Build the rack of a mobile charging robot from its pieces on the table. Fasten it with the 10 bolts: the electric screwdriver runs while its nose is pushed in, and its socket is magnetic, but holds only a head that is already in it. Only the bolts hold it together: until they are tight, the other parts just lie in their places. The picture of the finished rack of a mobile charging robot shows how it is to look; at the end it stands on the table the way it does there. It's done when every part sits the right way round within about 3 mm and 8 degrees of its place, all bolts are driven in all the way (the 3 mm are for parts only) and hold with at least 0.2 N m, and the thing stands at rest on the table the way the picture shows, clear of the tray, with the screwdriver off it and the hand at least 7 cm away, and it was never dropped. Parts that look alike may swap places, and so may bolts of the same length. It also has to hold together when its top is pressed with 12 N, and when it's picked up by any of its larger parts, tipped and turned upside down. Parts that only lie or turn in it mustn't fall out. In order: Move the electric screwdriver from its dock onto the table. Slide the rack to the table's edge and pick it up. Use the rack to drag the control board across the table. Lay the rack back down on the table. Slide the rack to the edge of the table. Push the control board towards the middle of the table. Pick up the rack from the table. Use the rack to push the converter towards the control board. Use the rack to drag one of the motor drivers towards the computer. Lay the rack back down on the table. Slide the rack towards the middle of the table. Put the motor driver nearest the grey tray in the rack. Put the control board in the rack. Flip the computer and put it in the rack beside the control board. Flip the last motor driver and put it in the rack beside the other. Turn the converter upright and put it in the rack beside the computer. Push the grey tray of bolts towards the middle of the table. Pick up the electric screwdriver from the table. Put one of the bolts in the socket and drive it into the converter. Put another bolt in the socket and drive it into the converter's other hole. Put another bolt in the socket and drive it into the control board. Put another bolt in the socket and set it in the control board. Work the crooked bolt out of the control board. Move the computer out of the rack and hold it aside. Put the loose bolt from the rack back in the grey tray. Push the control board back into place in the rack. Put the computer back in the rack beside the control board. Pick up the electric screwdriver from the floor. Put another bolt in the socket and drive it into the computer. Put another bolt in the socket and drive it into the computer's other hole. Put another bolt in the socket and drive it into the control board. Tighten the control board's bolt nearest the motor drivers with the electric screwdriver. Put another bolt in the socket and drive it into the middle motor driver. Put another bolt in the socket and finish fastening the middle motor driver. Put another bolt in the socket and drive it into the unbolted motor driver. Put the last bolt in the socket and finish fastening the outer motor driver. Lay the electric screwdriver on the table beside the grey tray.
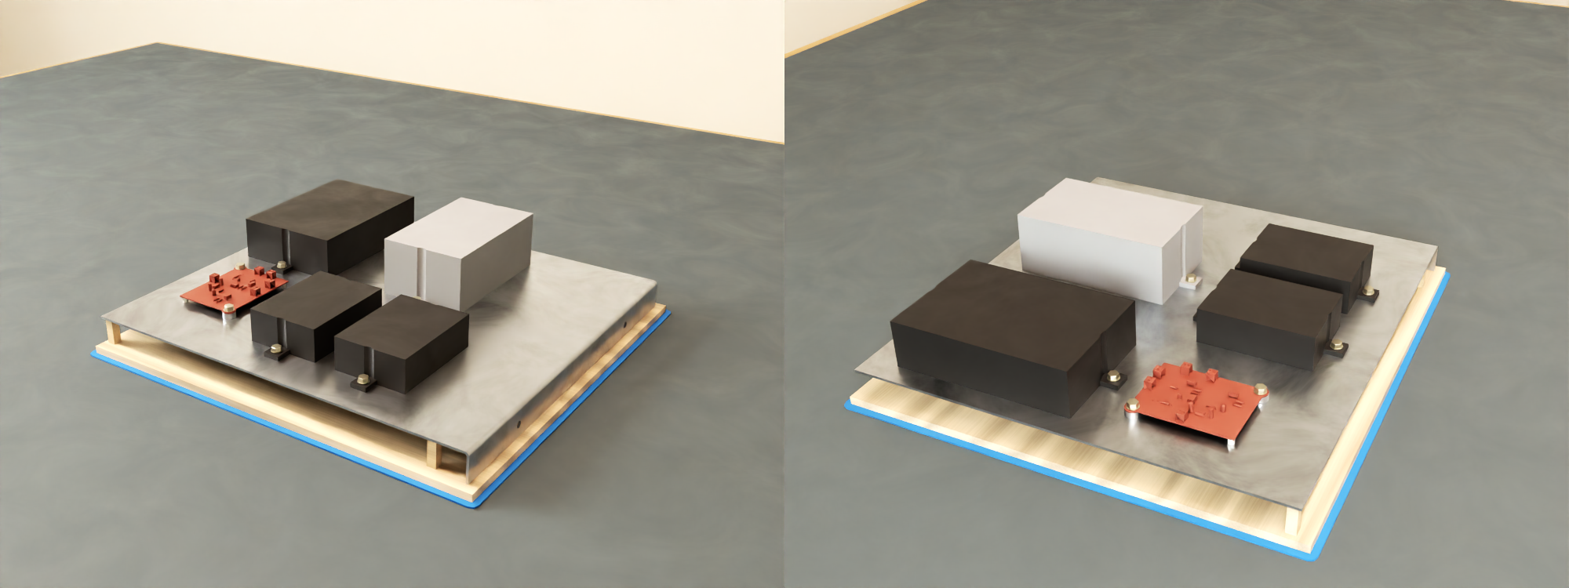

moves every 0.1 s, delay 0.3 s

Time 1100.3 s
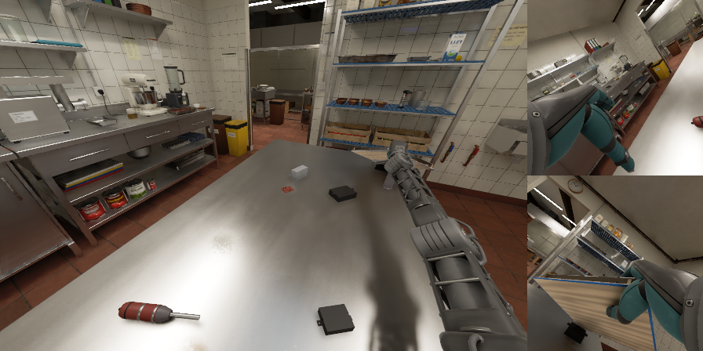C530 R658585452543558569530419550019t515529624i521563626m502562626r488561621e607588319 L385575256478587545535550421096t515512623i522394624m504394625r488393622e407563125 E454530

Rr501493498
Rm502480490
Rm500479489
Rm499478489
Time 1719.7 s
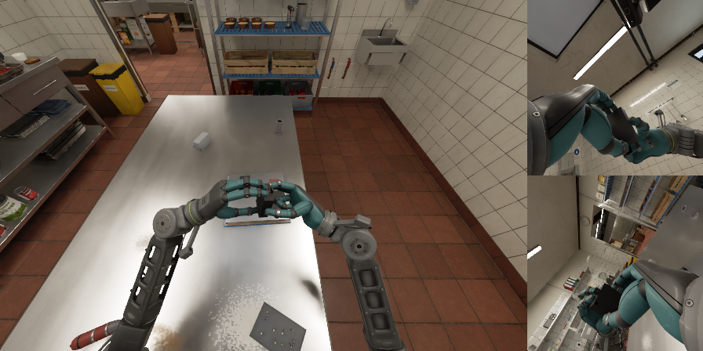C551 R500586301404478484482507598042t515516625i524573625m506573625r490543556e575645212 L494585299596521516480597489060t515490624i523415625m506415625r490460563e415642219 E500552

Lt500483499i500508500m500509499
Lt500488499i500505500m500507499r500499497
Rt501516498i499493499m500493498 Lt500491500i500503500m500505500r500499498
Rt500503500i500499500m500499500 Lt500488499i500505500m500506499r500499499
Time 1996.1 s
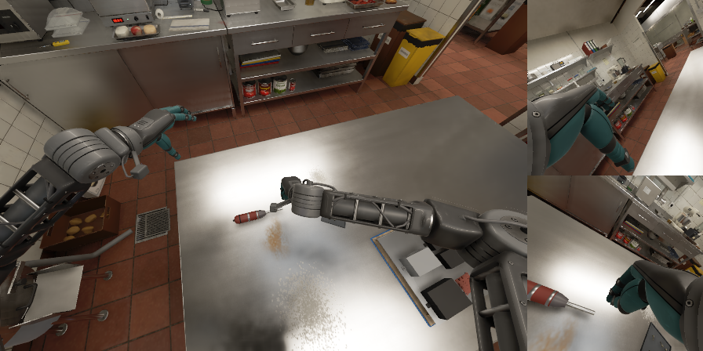C559 R518647316500600495491505599000t515548622i523549625m506547623r490543557e608583265 L442591338519588543467547418096t515512623i521394624m504394625r487393622e364590237 E503559

R450498486502494500500t500490502i500509501m500508502r500500502
R449499486502494500500t500486500i500514500m500515500e460505517
R449499486502494500500t500495500i500507500m500507500
R455506489502495500500t500488500i500511500m500511500
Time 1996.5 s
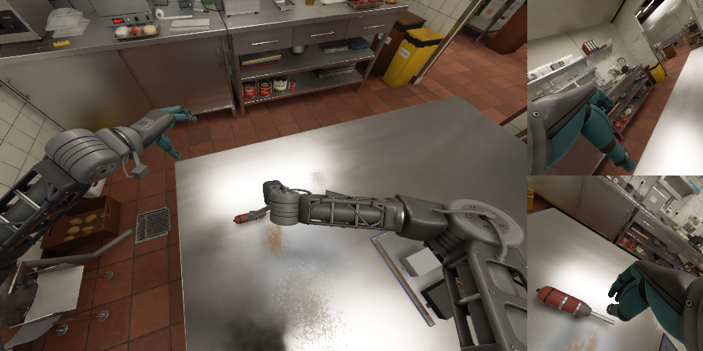C559 R502649311500600497485503599017t515531624i524563625m507563625r490540565e597588269 L443593338519588542466547418096t515512623i521394624m504394625r487393622e364593238 E503559

R464516491501496501500t500485500i500514500m500514500e468510506
R478522494
R490521496500499500500
R498515499
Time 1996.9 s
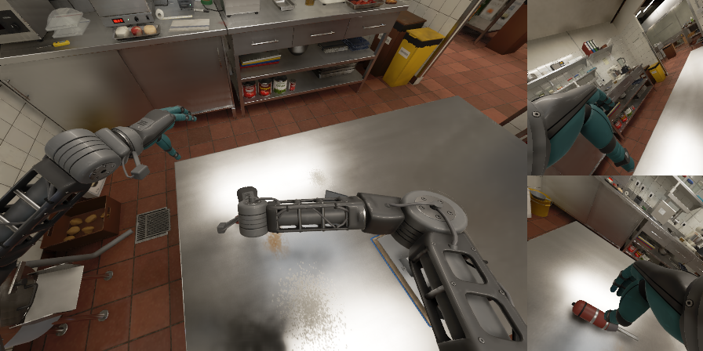C559 R482651306500600500478500598041t515519625i524575626m507575626r490540566e581590275 L443593338519588542466547418096t515512623i521394624m504394625r487393622e364593238 E503559

hold
hold
hold
hold
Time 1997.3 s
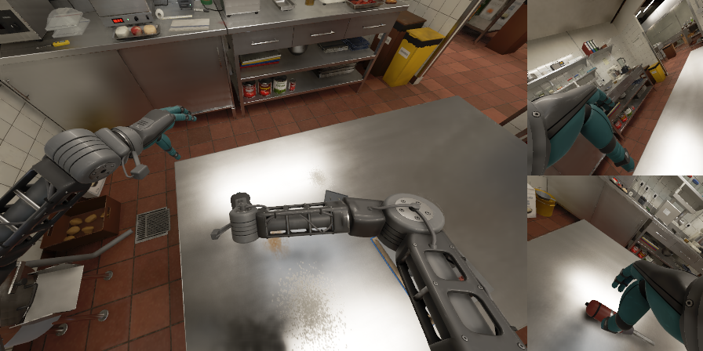C559 R477655305500600500475500597062t515508624i524585626m507585625r490540566e574592277 L442591338519588543467547418096t515512623i521394624m504394625r487393622e364590237 E503559

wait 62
R500504499
R501512499
R502519498
R502523498
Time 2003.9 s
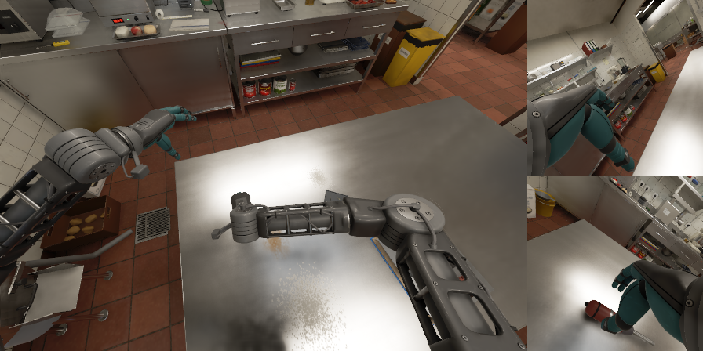C559 R478655305500600500476500597062t515508624i524585626m507585625r490540566e575592277 L442591338519588543467547418096t515512623i521394624m504394625r487393622e364590237 E503559

R501522499e499508497
R500521499
R500518500
R500517500
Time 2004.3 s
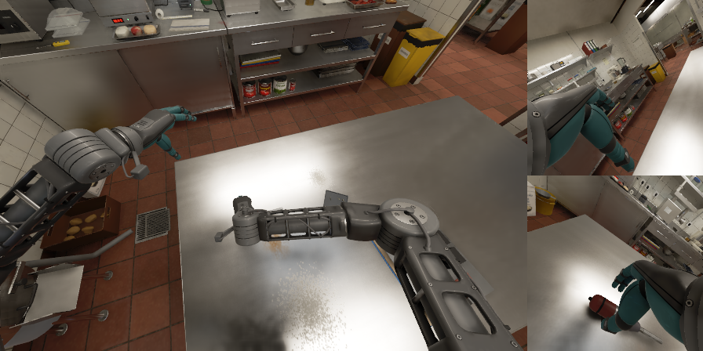C559 R478663305500600500476500597062t515508624i524585626m507585625r490540566e574595276 L442591338519588543467547418096t515512623i521394624m504394625r487393622e364590237 E503559

R500513500
R500507499
R500502500
hold
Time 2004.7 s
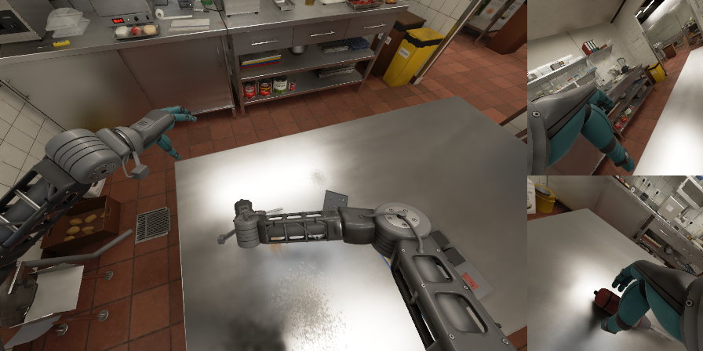C559 R479673304500600500476500597062t515508624i524585626m507585625r490540566e574601273 L443593338519588542466547418096t515512623i521394624m504394625r487393622e364593238 E503559

Rt500506500i500496500m500495500
hold
Ri500496500m500495500
Rt500504500i500495500m500495500
Rt500504500i500495500m500495500
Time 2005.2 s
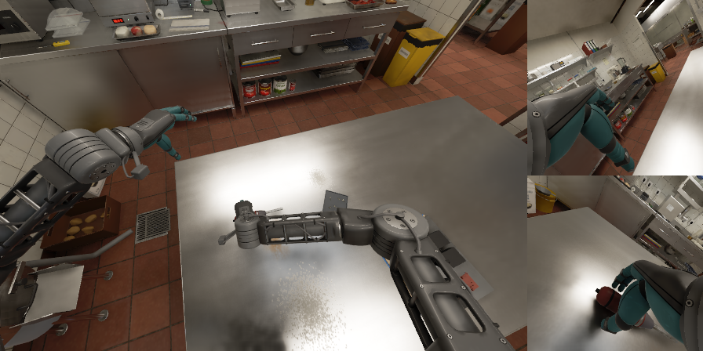C559 R479674304500600500476500597060t515509624i524584626m507584625r490540566e573602273 L443593338519588542466547418096t515512623i521394624m504394625r487393622e364593238 E503559

Rt500504500i500495500m500495500
Rt500504500i500494500m500495500
Rt500504500i500494500m500495500
Rt500504500i500494500m500495500
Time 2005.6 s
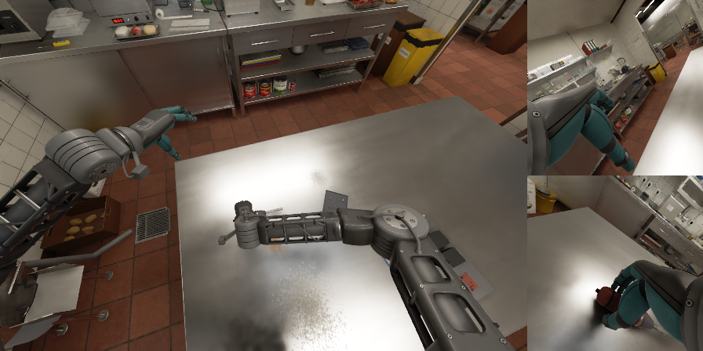C559 R479674304500600500476500597047t515515624i524578626m507577625r490540566e573602273 L443593338519588542466547418096t515512623i521394624m504394625r487393622e364593238 E503559

Rt500504500i500494500m500495500
Rt500504500i500499500m500501500
Rt500504500m500502500
Rt500504499i499496499m500497499
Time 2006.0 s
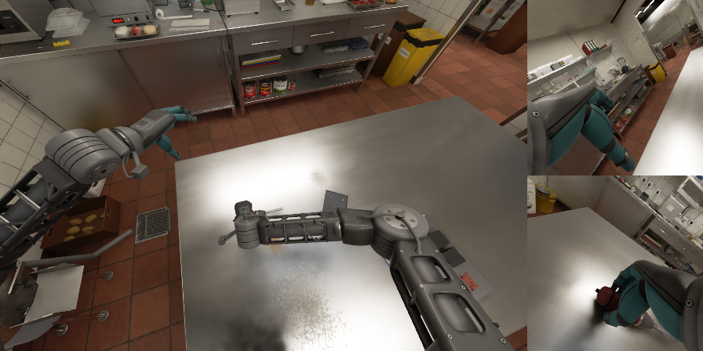C559 R479674304500600500476500597036t515520624i524571626m507572626r490540566e573602273 L443593338519588542466547418096t515512623i521394624m504394625r487393622e364593238 E503559

Rt500507498i499492498m500493498r500500498
Rt501511498i499490498m499492498r500500497
Rt501512497i499492498
Rt501513498r500500497
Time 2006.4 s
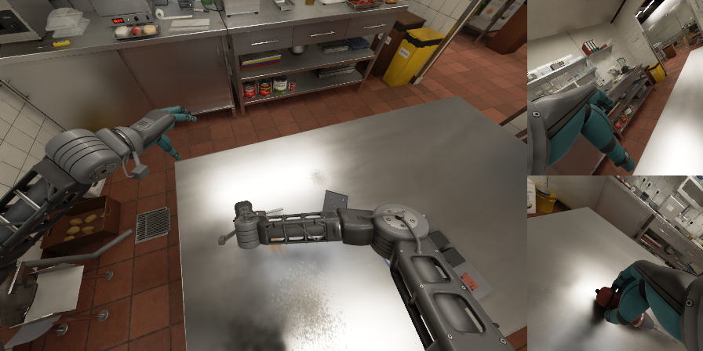C559 R479674304500600500476500597032t515523624i524570626m507571625r490540566e573602273 L443593337519588542466547418096t515512623i521394624m504394625r487393622e364593238 E503559

Rm500495499r500500497
hold
Rt501513497r500501497
hold
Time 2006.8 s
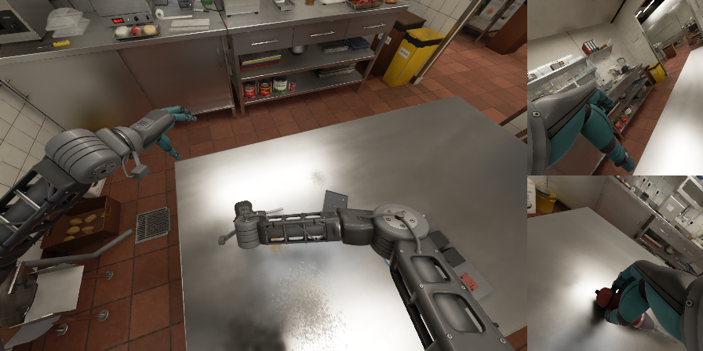C559 R479674304500600500476500597030t515523624i523567625m506568625r490540563e573602273 L443593338519588542466547418096t515512623i521394624m504394625r487393622e364593238 E503559

Rr500501497
hold
Rr500501498
hold
